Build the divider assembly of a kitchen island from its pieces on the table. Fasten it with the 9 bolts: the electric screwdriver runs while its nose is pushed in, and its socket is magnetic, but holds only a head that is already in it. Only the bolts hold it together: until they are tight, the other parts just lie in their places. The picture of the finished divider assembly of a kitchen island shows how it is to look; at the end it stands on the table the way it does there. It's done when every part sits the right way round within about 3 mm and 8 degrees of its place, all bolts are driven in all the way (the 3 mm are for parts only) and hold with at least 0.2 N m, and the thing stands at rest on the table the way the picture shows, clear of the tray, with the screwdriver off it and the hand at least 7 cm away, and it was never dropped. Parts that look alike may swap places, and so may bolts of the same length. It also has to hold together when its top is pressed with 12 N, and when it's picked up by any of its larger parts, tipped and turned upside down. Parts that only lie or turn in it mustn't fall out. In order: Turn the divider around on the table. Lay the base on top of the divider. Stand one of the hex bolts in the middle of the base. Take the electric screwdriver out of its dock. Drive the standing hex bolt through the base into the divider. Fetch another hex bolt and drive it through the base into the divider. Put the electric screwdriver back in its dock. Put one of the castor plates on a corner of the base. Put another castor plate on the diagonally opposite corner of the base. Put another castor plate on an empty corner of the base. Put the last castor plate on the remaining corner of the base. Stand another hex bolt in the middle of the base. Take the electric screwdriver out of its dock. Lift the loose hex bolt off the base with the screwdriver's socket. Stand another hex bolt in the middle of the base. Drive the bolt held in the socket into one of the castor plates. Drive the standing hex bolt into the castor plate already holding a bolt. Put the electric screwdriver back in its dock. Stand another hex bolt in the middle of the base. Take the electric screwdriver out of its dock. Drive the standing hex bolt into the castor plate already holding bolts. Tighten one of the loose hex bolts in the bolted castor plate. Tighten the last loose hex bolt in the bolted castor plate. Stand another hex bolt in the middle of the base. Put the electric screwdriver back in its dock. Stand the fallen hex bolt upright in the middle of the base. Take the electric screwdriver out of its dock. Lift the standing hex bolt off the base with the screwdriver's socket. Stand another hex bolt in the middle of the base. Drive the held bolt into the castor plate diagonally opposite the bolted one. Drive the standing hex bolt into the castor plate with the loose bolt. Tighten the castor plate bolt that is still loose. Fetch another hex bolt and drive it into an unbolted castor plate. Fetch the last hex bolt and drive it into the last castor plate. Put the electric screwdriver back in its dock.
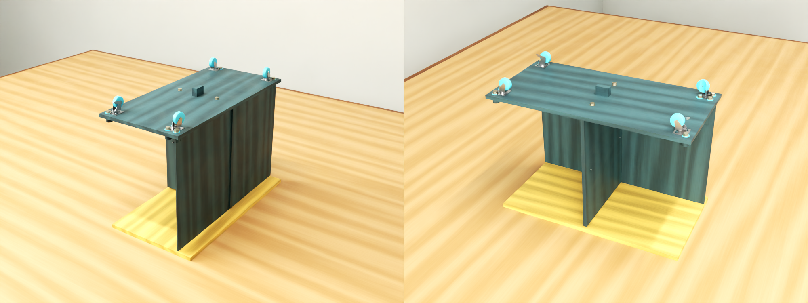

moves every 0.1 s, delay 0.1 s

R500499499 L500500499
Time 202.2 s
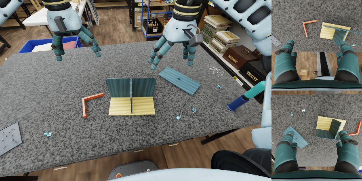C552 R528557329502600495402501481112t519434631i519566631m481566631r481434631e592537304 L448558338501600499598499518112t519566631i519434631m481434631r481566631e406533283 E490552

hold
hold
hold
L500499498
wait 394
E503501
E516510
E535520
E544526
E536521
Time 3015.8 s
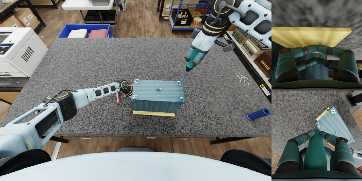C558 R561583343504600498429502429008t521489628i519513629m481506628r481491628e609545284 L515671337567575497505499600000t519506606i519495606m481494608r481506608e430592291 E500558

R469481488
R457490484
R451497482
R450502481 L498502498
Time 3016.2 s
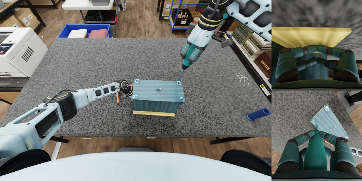C558 R552577339505600498429502429007t521489628i519513629m481506628r481491628e606543287 L515671337567575497505499600000t519506606i519495606m481494608r481506608e430592291 E500558

R452506482 L499499498
R459508484 L499497498
R467510487500501501500e487500511 L499496498
R478507490 L499496498
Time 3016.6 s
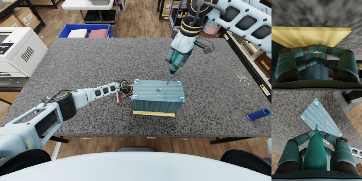C558 R538580334505600498429502429007t521489628i519512629m481506628r481491628e601543291 L515671337567575497505499600000t519506607i519495607m481494608r481506608e430591290 E500558

hold
hold
hold
R499499499
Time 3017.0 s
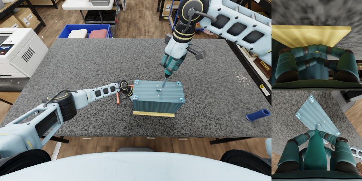C558 R534583332504600498429501430007t521489628i519512629m481506628r481491628e599544293 L515672336567574497505500600000t519507608i519495607m481494608r481506608e430592290 E500558

hold
hold
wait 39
R497499496500500499500
R493500492500499499500
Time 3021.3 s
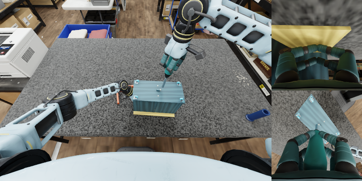C558 R534583332504600498429501430007t521489628i519512629m481506628r481491628e599544293 L515672336567574497505500600000t519507608i519495607m481494608r481506608e430592290 E500558

R491502490
R493505492
R496506495
R498504497
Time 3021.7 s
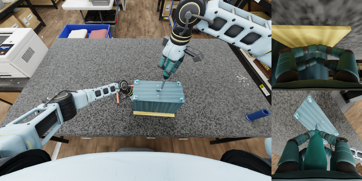C558 R532584330505600498429502429007t521489628i519512629m481506628r481491628e598544293 L515672336567574497505500600000t519507608i519495607m481494608r481506608e430592290 E500558

hold
hold
hold
hold
hold
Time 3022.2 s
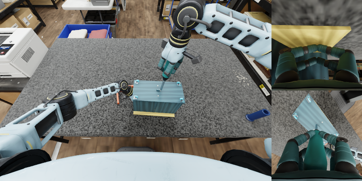C558 R532585329505600498429502429007t522489628i519512629m481506628r481491628e598545293 L515672336567574497505500600000t519507608i519495607m481494608r481506608e430592290 E500558

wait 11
R500499499
R500500500
hold
R500500499
hold
hold
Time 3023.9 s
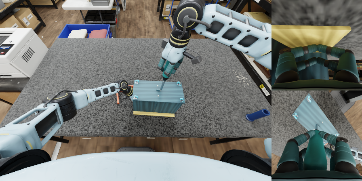C558 R532586330505600498429502429007t522489628i519512629m481506627r481491628e598545293 L515672336567574497505500600000t519507608i519495607m481494608r481506608e430592290 E500558

hold
R499499499
hold
hold
hold
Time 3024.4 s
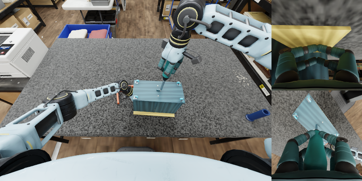C558 R532586330505600498429502429007t522489628i519512629m481506627r481491628e598545293 L515672336567574497505500600000t519507608i519495607m481494608r481506608e430592290 E500558

hold
hold
hold
hold
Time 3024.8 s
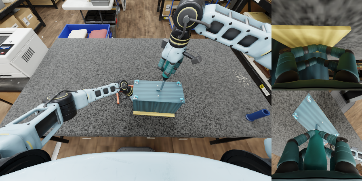C558 R532586330505600498429502429007t522489628i519512629m481506627r481491628e598545293 L515672336567574497505500600000t519507608i519495607m481494608r481506608e430592290 E500558

hold
hold
R499498498
R499497499
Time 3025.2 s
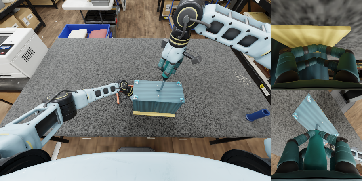C558 R532586330505600498429502429007t522489628i519512629m481506627r481491628e598545293 L515672336567574497505500600000t519507608i519495607m481494608r481506608e430592290 E500558

R500497499
R500497499
R499497498
R497498498
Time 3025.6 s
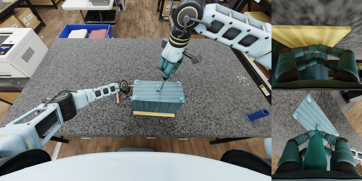C558 R532586330505600498429502429007t522489628i519512629m481506627r481491628e598545293 L515672336567574497505500600000t519507608i519495607m481494608r481506608e430592290 E500558

hold
hold
hold
hold
hold
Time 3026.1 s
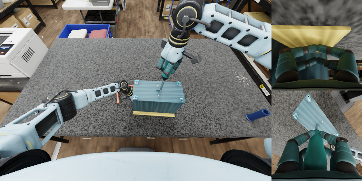C558 R531586330505600498429502429007t522489628i519512629m481506627r481491628e598545293 L515672336567574497505500600000t519507608i519495607m481494608r481506608e430592290 E500558

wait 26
R499499499
R499500499
hold
hold
hold
hold
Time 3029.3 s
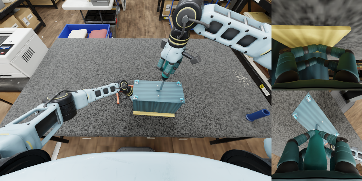C558 R531586330505600498429502429007t522489628i519512629m481506627r481491628e598545293 L515672336567574497505500600000t519507608i519495607m481494608r481506608e430592290 E500558

hold
hold
hold
hold
hold
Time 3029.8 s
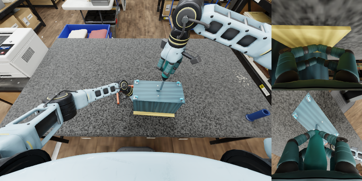C558 R531586330505600498429502429007t522489628i519512629m481506627r481491628e598545293 L515672336567574497505500600000t519507608i519495607m481494608r481506608e430592290 E500558

hold
hold
hold
hold
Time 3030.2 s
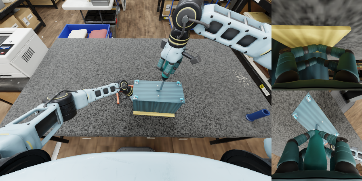C558 R531586330505600498429502429007t522489628i519512629m481506627r481491628e598545293 L515672336567574497505500600000t519507608i519495607m481494608r481506608e430592290 E500558

hold
hold
hold
R498498499
hold
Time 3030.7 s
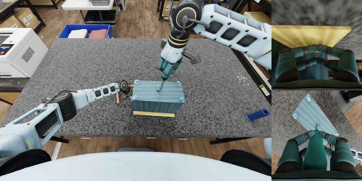C558 R531586330505600498429502429007t522489628i519512629m481506627r481491628e598545293 L515672336567574497505500600000t519507608i519495607m481494608r481506608e430592290 E500558

R498499499
R498499499
R498500499
hold
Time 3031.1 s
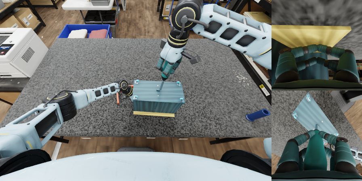C558 R531586330505600498429502429007t522489628i519512629m481506627r481491628e597545294 L515672336567574497505500600000t519507608i519495607m481494608r481506608e430592290 E500558

R499502499500500500500
R499503499
R499505498
R499505498
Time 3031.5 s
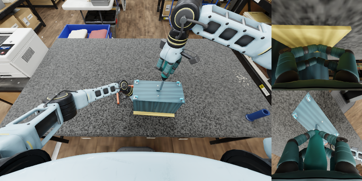C558 R531586330505600498429502429007t522489628i519512629m481506627r481491628e597545294 L515672337567574497505499600000t519507608i519495607m481494608r481506608e430592290 E500558

hold
hold
hold
R499502499
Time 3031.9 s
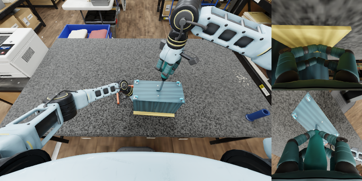C558 R531587330506600498430502429007t522489628i519512629m481506627r481491628e597546294 L515672337567574497505499600000t519507608i519495607m481494608r481506608e430592290 E500558

hold
hold
hold
hold
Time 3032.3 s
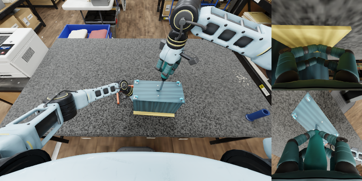C558 R531587330506600497430502429007t522489628i519512629m481506627r481491628e597546294 L515672337567574497505499600000t519507608i519495607m481494608r481506608e430592290 E500558

hold
hold
hold
hold
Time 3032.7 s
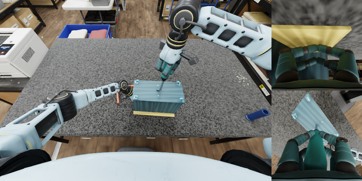C558 R531587330506600497430502429007t522489628i519512629m481506627r481491628e597546294 L515672337567574497505499600000t519507608i519495607m481494608r481506608e430592290 E500558

hold
R500501499
R501499499
R501498500
